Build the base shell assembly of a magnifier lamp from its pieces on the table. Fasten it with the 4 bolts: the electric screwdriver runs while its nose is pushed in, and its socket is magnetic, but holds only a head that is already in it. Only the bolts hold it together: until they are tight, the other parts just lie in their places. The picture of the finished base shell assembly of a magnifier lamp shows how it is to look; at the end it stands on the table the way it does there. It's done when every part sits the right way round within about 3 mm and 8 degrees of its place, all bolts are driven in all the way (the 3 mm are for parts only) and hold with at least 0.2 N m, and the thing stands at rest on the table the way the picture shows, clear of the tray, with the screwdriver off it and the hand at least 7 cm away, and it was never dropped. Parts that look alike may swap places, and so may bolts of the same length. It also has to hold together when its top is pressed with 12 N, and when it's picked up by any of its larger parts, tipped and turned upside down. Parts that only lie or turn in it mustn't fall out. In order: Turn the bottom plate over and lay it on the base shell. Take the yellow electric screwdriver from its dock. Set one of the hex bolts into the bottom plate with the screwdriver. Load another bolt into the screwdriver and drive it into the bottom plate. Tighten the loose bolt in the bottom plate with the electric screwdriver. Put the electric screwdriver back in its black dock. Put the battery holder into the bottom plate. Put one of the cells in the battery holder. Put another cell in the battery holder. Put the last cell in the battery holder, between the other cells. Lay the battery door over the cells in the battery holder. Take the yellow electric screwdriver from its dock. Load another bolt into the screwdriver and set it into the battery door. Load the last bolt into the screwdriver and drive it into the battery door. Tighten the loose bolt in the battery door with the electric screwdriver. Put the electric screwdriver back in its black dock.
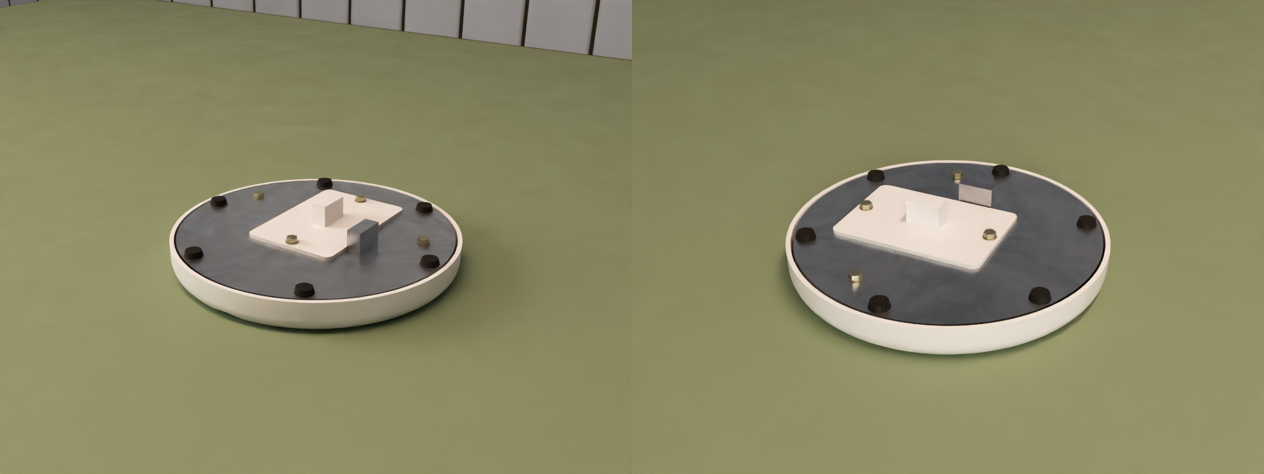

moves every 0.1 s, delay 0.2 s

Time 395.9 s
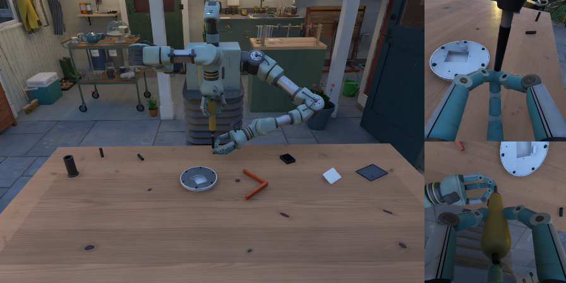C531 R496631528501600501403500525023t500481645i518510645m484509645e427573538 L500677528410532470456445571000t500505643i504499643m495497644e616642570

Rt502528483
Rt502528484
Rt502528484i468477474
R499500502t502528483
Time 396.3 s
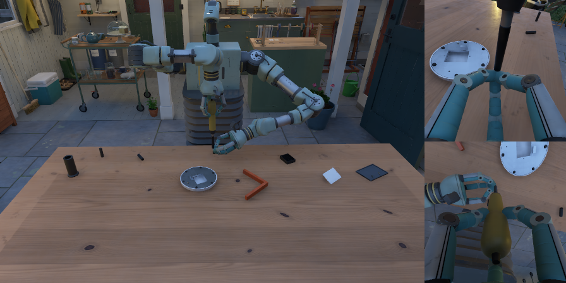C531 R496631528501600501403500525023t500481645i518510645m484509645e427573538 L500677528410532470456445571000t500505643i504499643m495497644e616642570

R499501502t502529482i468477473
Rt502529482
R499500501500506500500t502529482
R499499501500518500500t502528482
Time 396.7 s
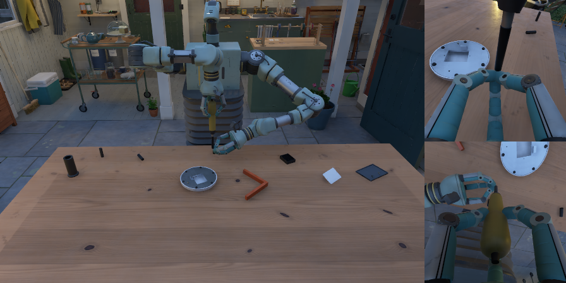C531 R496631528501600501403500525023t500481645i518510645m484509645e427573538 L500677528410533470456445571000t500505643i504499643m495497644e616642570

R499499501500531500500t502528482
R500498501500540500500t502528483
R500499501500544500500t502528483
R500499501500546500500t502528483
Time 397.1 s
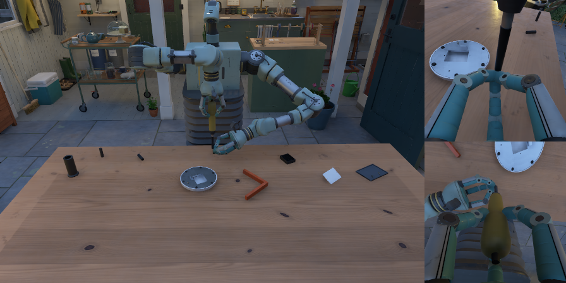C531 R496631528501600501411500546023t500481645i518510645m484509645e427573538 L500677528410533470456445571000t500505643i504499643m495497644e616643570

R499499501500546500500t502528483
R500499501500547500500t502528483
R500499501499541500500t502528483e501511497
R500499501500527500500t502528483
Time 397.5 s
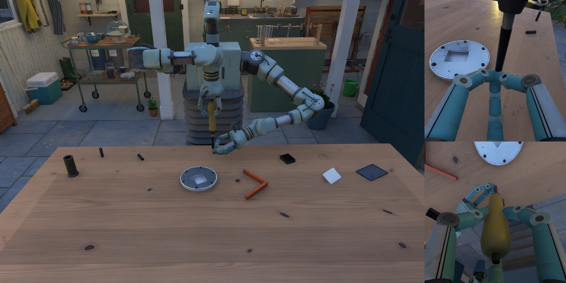C531 R497631528502600501446500584023t500481645i518510645m484509645e427575537 L500677528410532470456445571000t500505643i504499643m495497644e616643570

R499499502500507500500t502528483i468477474
R498498502500484500500t502528483
R498498502500467500500t502528483
R498498502500457500500t502528483i468477473 L499499502
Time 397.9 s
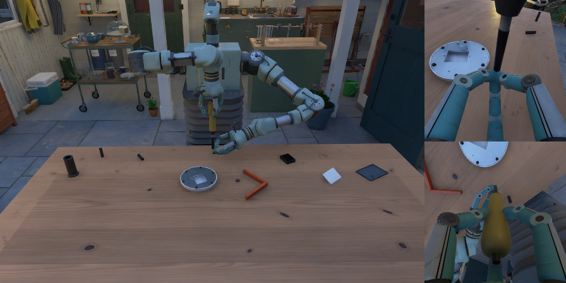C531 R497631528502600501471500596023t500481645i518510645m484509645e427578536 L500677528410532470456445571000t500505643i504499643m495497644e617643570

R499498501500454500500t503528483
R499498501500454500500t503528483
R499498501500455500500t503528483
R498498502500456500500t503528483
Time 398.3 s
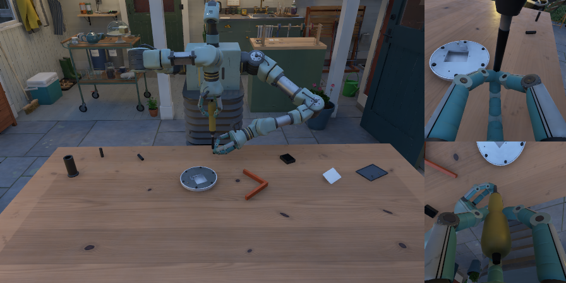C531 R497631528501600501431500572023t500481645i518510645m484509645e427576537 L500677528410532470456445571000t500505643i504499643m495497644e617643570

R498498502500462500500t503528483
R498497502500475500500t503528483
R499496501t503528483
R499495501t503528483
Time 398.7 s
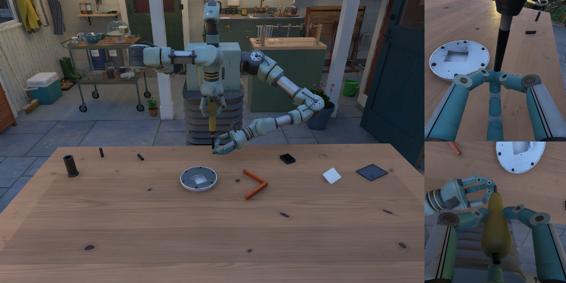C531 R496631528500600501405500532023t500481645i518510645m484509645e427573538 L500677528410532470456445571000t500505643i504499643m495497644e617643570

R499494501t503528483
Rt503528483
Rt503528483
Rt503528483
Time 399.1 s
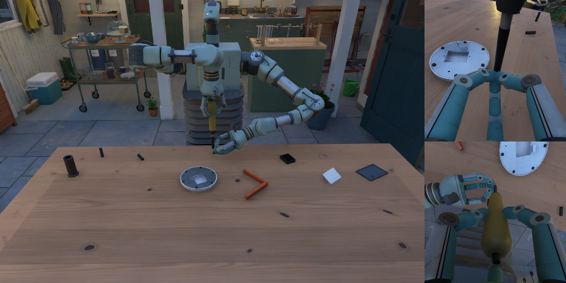C531 R496631528500600502403500526023t500481645i518510645m484509645e427573538 L500677528410532470456445571000t500505643i505499643m495497644e617643570

Rt503528483
Rt503528483
Rt503528483
Rt503528483m526484482
Rt503528483
Rt503528483
Rt503528483i467477472
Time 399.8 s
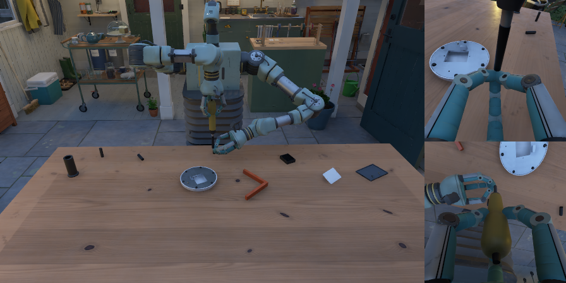C531 R496630528500600502404500526023t500481645i518510645m484509645e427572538 L500677528410532470456445571000t500505643i505499643m495497644e617643570

Rt503528483
Rt503528483
Rt503528483
Rt503528483
Rt503528483
Rt503528483
Rt503528483
Rt503528483
Rt503528483
Rt503528483
Rt503528483
Rt502528483
Rt502528483m526485482
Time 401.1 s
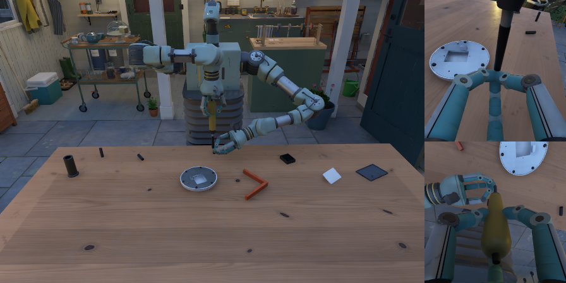C531 R496630528500600502404500526023t500481645i518510645m484509645e427572538 L500677528410532470456445571000t500505643i505499643m495497644e617643570

Rt502528483
Rt502528483
Rt502528483
Rt502528483 Lt500478484i470515472m530518472
Rt502528483 Lt500485489i478511481m523513481
Rt502528483 Lt500501498i496500495m505503495
Rt502528483 Lt500514503i511491502m489494502
Rt502528483 Lt500515503i514490503m487493503
Rt502528483 Li512491504
Rt502528483
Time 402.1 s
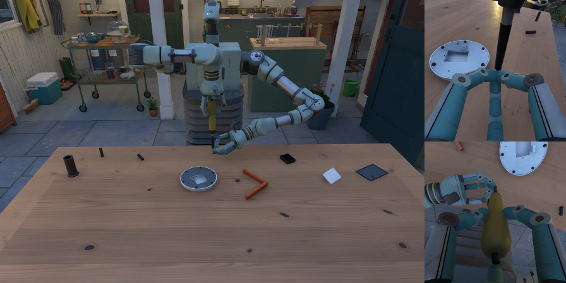C531 R496630528500600502404500526022t500481645i518510645m484509645e427572538 L500677528410532470456445571000t500509643i507498643m493496643e617643570

Rt502528483 Lt500502501m497498501
Rt502528483
R499497501t502528483 L502498502
Rt502528483 L505498504
R499496499t502528483 L513498504499500500500
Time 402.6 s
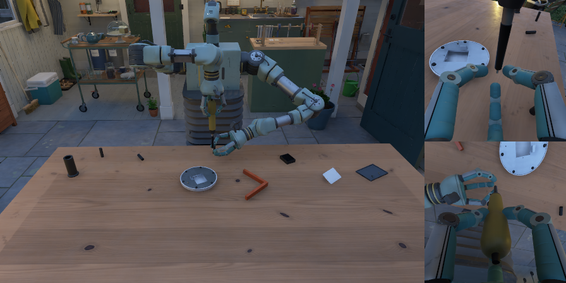C531 R496630528500600502404500526022t500481645i518510645m484509645e427572538 L500677528410532470456445571027t500522647i518489646m482489647e617643570

R499497496t502528483 L518497503497501501500t500502500i502499500m498499500
R499499487t502528483 L519494496493502501500
R498503477t502528483 L516491488488503502500t500503500i503498500m498499500
R498506465t502528483 L510487478483503503500t500504500i504498500m496498500
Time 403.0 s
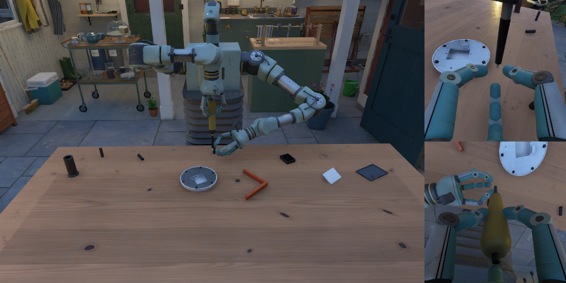C531 R496630527500600502404500526022t500481645i518510645m484509645e427572538 L503676528410532470456445571028t500522647i519489646m481489647e619641572

R497509457t502528483 L507484472479504503500t500503500i503498500m497498500
R497511453t502528483m526486483 L504482468477504503500t500505500i505497500m495497500
R496512454t502528483 L504481466476503503500t500503500i502499500m497498500
R496513460t502528483 L505482466477502504500t500506500i505497500m495497500
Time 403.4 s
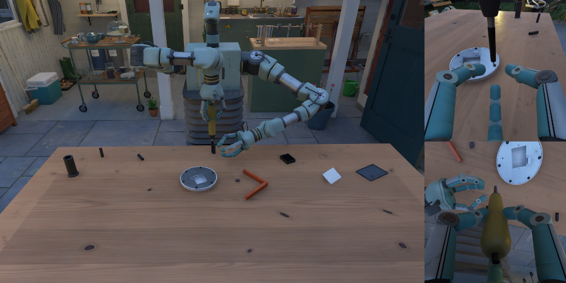C531 R496632517500600502404500526022t500481645i518510645m484509645e429573537 L508673522408524468461457581036t500526647i523487646m478487647e621635571

R497514467t502528482 L506482468477502504500t500503500i502499500m498499500
R498515477t502528482 L506483470478501503500t500507500i507496500m494496500
R499516487t502528482 L505484473479501503500
R499513495t502528483i468477473 L503487478483500502500
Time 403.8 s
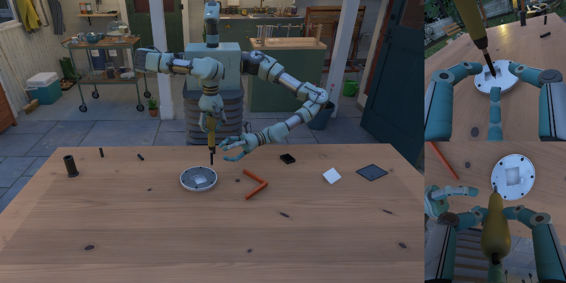C531 R495637503500600502404500526022t500481645i518510645m484509645e434577536 L510667511406511467465478591047t500532647i527485646m473484647e619633567

R499509500t502528483 L501491485488500502500
Rt502528483 L500494492493499501500
Rt502528483 L500497497
R499498502t502528483
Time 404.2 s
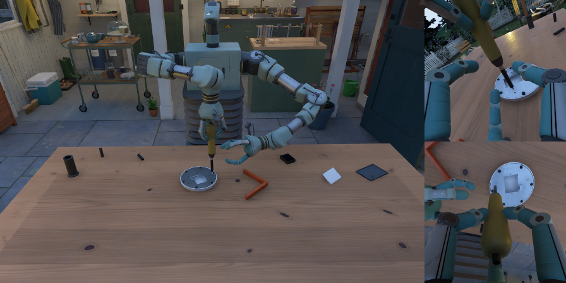C531 R495642499500600502404500526022t500481645i518510645m484509645e435580534 L512663502406502466466497594058t500537647i532482647m469481647e616634565

Rt502528483
Rt502528483
Rt502528483
Rt502528483
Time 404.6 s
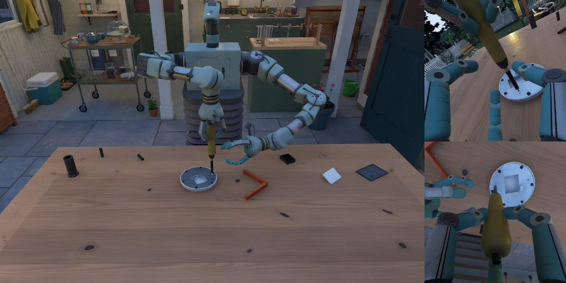C531 R495643499500600502404500526022t500481645i518510645m484509645e435581534 L512662501406500465465500594058t500537647i532481647m468481647e616635565

Rt502528483
Rt502528483
Rt502528483
Rt502528483
Rt502528483
Rt502528483i468476472
Rt502528483
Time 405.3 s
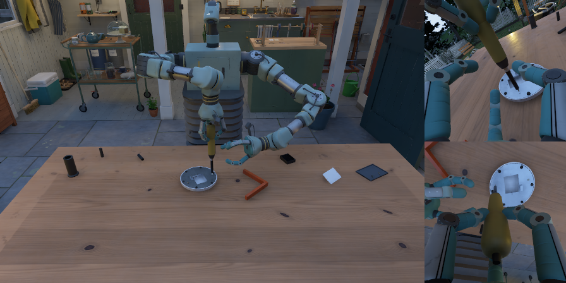C531 R495643499500600502404500526022t500481645i518510645m484509645e435581534 L512662501406500465465499594058t500537647i532481647m468481647e616635565

Rt502528483
Rt502528483i468477473
Rt502528483
Rt502528483
Rt502528483
Rt502528483i468476472
Rt502528483
Rt502528483
Rt502528484i468477473
Rt502528484
Rt502528483
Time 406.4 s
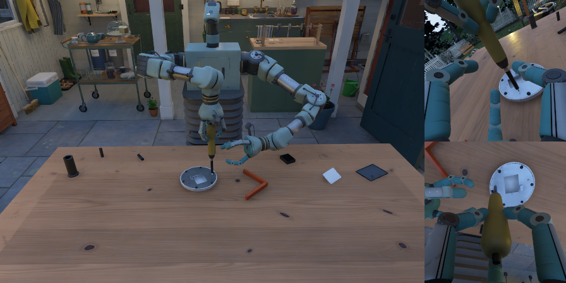C531 R495643499500600502404500526022t500481645i518510645m484509645e435581534 L512662501406500465465499594058t500537647i532481647m468481647e616635565

Rt502528482i468476472
Rt502528482
Rt502528482
Rt502528483i468477473
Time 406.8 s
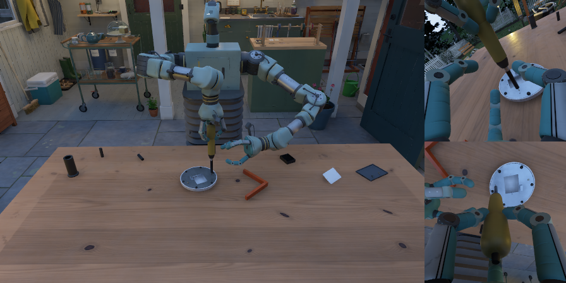C531 R495643499500600502404500526022t500481645i518510645m484509645e435581534 L512662501406500465465499594058t500537647i532481647m468481647e616635565

Rt502527483
Rt502528483
Rt502528483
Rt502528483
Rt502528483
Rt502528483
Rt502528483
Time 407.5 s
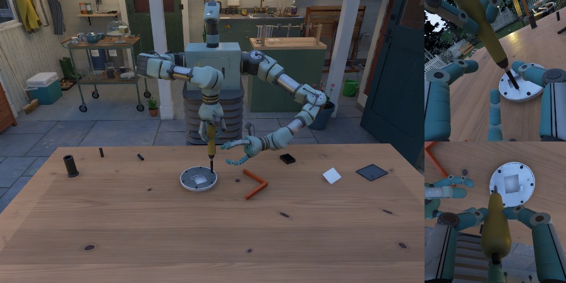C531 R495643499500600502404500526022t500481645i518510645m484509645e435581534 L512662501406500465465499594058t500537647i532481647m468481647e616635565

Rt502528483
Rt502528483m526485483
Rt503528483
Rt503528483
Rt503528483
Rt503528483
Rt503528483
Rt503528483
Rt503528483
Rt503528483
Rt503528483
Rt503528483
Rt503528483
Rt503528483
Rt503528483
Rt503528483
Rt503528483
Rt503528483
Rt503528483
Rt503528483
Rt503528483
Rt503528483
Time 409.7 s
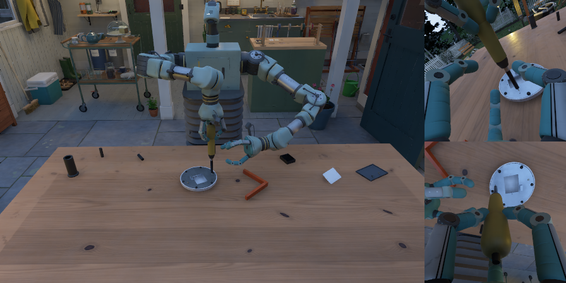C531 R495643499500600502404500526022t500481645i518510645m484509645e435581534 L512662501406500465465499594058t500537647i532481647m468481647e616635565

Rt503528483
Rt503528483i468477472
Rt503528483
Rt503528483
Rt503528483
Rt503528483
Rt503528483
Rt503528483
Rt503528483
Rt503528483
Rt503528483
Rt503528483
Rt503528483
Rt503528483
Rt503528483
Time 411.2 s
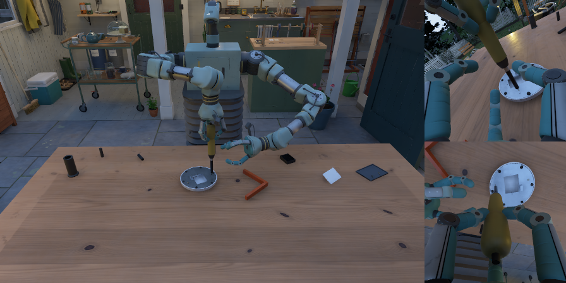C531 R495643499500600502404500526022t500481645i518510645m484509645e435581534 L512662501406500465465499594058t500537647i532481647m468481647e616635565

Rt503528483
Rt503528483
R499499501t503528483
Rt503528483
R500500501t503528483
R500500501t503528483
R500500501t503528483
R499500501t503528483
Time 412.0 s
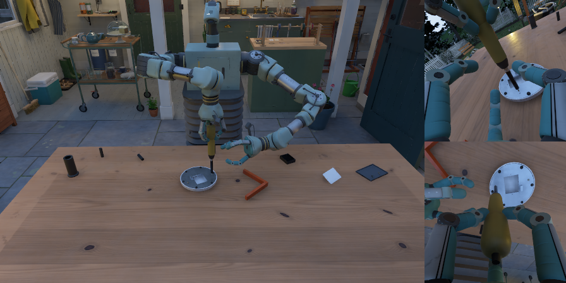C531 R495644499500600502404500526022t500481645i518510645m484509645e435581534 L512662501406500465465499594058t500537647i532481647m468481647e616635565

Rt503528483
Rt503528483
Rt503528483
Rt503528483
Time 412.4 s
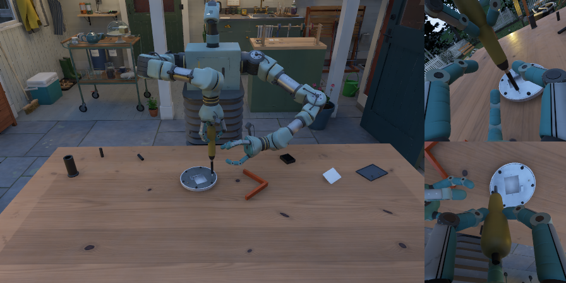C531 R496644499500600502404500526022t500481645i518510645m484509645e435582534 L512662501406500465465499594058t500537647i532481647m468481647e616635565

Rt503528483
Rt503528483
Rt503528483
Rt503528483
Rt503528483
Rt503528483
Rt503528483
Rt503528483
Rt503528483
Rt503528483
Rt503528483
Rt503528483
Rt503528483
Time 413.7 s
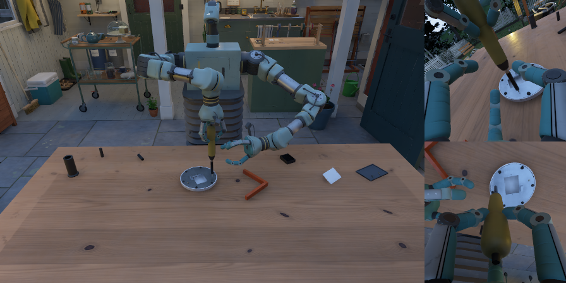C531 R496644499500600502404500526022t500481645i518510645m484509645e435582534 L512662501406500465465499594058t500537647i532481647m468481647e616635565

Rt503528483
Rt503528483
Rt503528483
Rt503528483
Rt503528483
Rt503528483
Rt503528483
Rt503528483
Rt503528483
Rt503528483
Rt503528483
Rt503528483
Rt503528483
Rt503528483
Rt503528483
Rt503528483
Rt503528483
Rt503528483
Rt503528483
Rt503528483
Rt503528483
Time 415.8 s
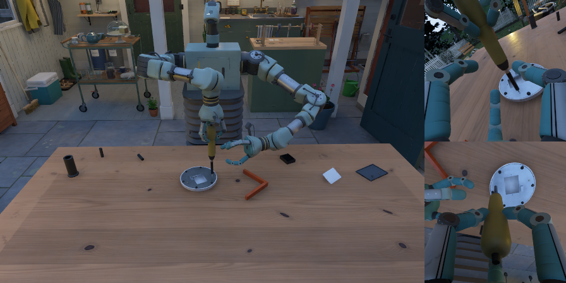C531 R496644499500600502404500526022t500481645i518510645m484509645e435582534 L512662501406500465465499594058t500537647i532481647m468481647e616635565

Rt503528483
Rt503528483
Rt503528483
Rt503528483
Rt503528483
Rt503528483
Rt503528483
Rt503528483
Rt503528483
Rt503528483
Rt503528483
Rt503528483
Rt503528483
Rt503528483
Rt503528483
Rt503528483
Rt503528483
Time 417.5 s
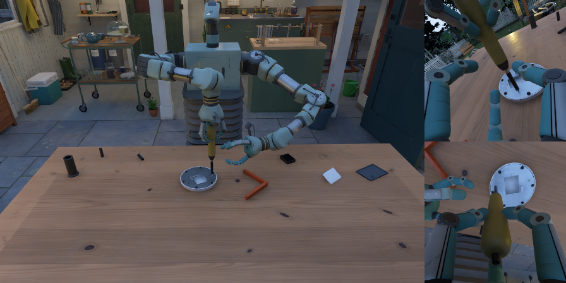C531 R496644499500600502404500526022t500481645i518510645m484509645e435582534 L512662501406500465465499594058t500537647i532481647m468481647e616635565

Rt503528483
Rt503528483
Rt503528483m525484483
Rt503528483
Rt503528483i467477472
Rt503528483m526485483
Rt502528483i467476471
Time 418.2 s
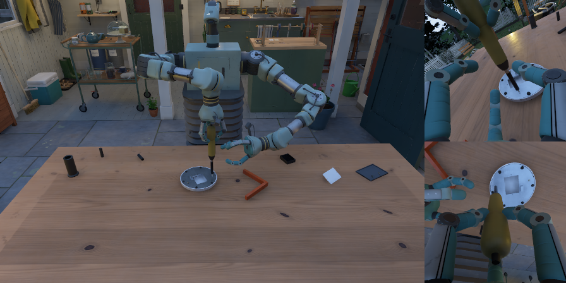C531 R496644499500600502404500526022t500481645i518510645m484509645e435582534 L512662501406500465465499594058t500537647i532481647m468481647e616635565

Rt502528483
Rt502528483i468476472
Rt502528483
Rt502528483
Rt502528483
Rt502528483
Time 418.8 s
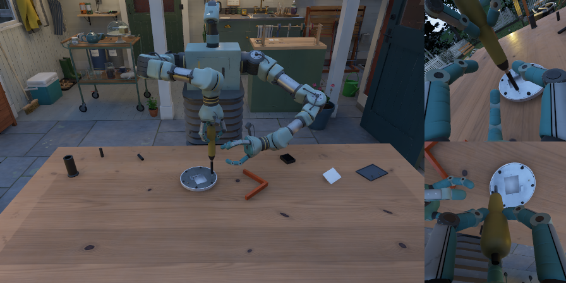C531 R496644499500600502404500526022t500481645i517510645m483509645e435582534 L512662501406500465465499594058t500537647i532481647m468481647e616635565

Rt502528483
Rt502528483
Rt502528483m526486483
R499498502t502528483
Rt502528483
Rt502528482
R499498502t502528482
Rt502528482
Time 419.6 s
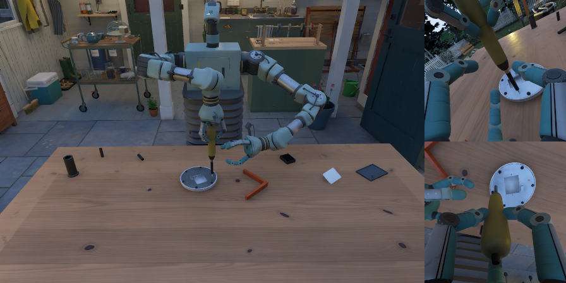C531 R496644499500600502404500526022t500481645i517510645m484509645e435582534 L512662501406500465465499594058t500537647i532481647m468481647e616635565

R499499502t502528483
Rt502528483i469476473
R500499502t502528483
R500499501t502528483
Rt502528483
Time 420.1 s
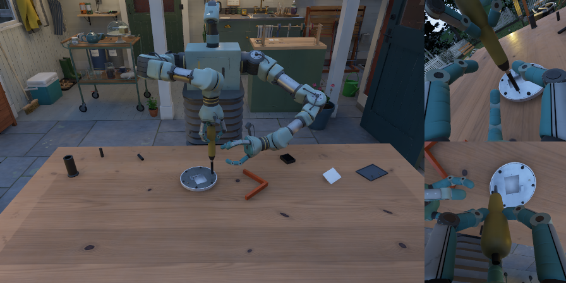C531 R496645499500600502404500526022t500481645i517510645m484509645e435582534 L512662501406500465465499594058t500537647i532481647m468481647e616635565

Rt502528483
Rt502528483
R499499502t502528483
Rt502528483
R499500502t502528483
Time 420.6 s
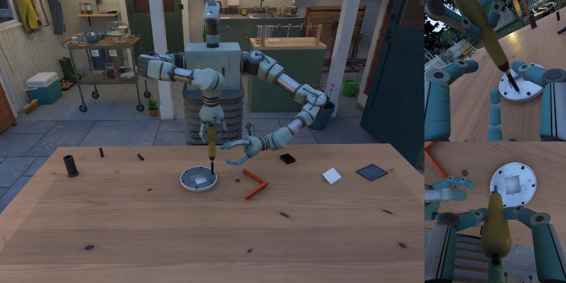C531 R496645499500600502404500526022t500481645i518510645m484509645e435582534 L512662501406500465465499594058t500537647i532481647m468481647e616635565

Rt502528483
R499501501t502528483
Rt502528483
Rt502528483
Rt502528483
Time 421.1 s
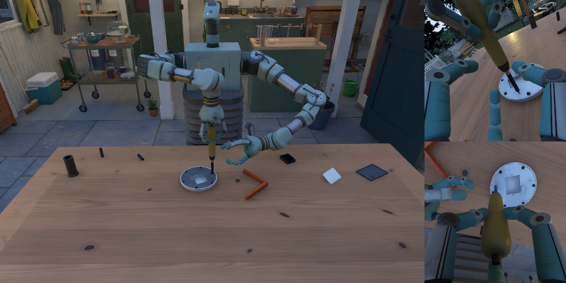C531 R496645499500600501404500526022t500482645i518510645m484509645e435582534 L512662501406500465465499594058t500537647i532481647m468481647e616635565

Rt502528483
Rt502528483
Rt502528483
Rt502528483
Rt502528483
Rt502528483
Rt502528483
Rt502528483
Rt502528483
Rt502528483
Rt502528483
Rt502528483
Rt502528483
R498499502t502528483
R498497502t502528483
R498495502t502528483
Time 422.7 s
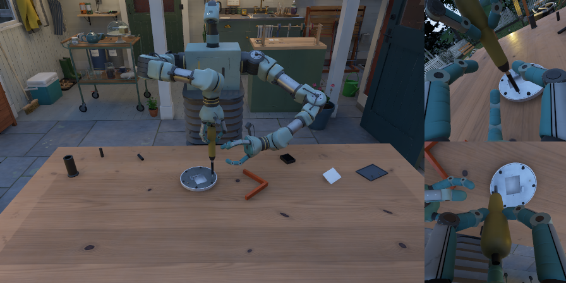C531 R496645499500600501404500526022t500482645i518510644m484509645e435582534 L512662501406500465465499594058t500537647i532481647m468481647e616635565

R499494501t502528483
Rt502528483
R500494501t502528483
Rt502528483
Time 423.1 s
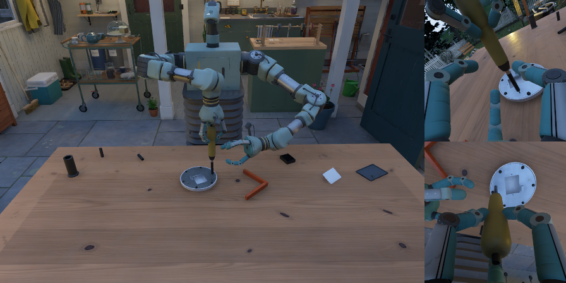C531 R496645499500600502404500526022t500481645i518510645m484509645e435582534 L512662501406500465465499594058t500537647i532481647m468481647e616635565

Rt502528483
Rt502528483
Rt502528483
Rt502528483
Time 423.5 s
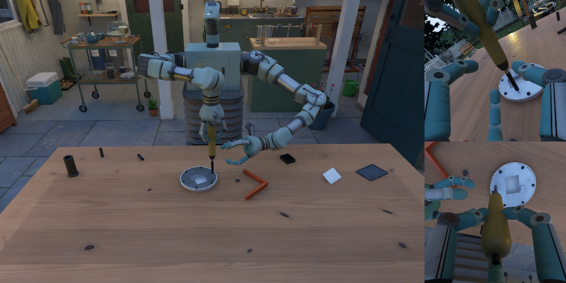C531 R496644499500600502404500526022t500481645i518510645m484509645e435581534 L512662501406500465465499594058t500537647i532481647m468481647e616635565

Rt502528483
Rt502528483
Rt502528483
Rt502528483
Rt502528483
Rt502528483
Rt502528483
Rt502528483
Rt502528483
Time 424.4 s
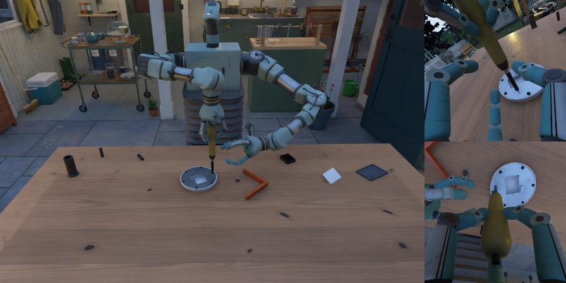C531 R496644499500600502404500526022t500482645i518510645m484509645e435581534 L512662501406500465465499594058t500537647i532481647m468481647e616635565

Rt502528483
Rt502528483
Rt502528483
Rt502528483
Rt502528483
Rt502528483
Rt502528483
Rt502528483
Rt502528483
Rt502528483
Rt502528483
Rt502528483
Rt502528483
Rt502528483
Rt502528483
Rt502528483
Rt502528483
Rt502528483
Rt502528483
Rt502528483
Rt502528483
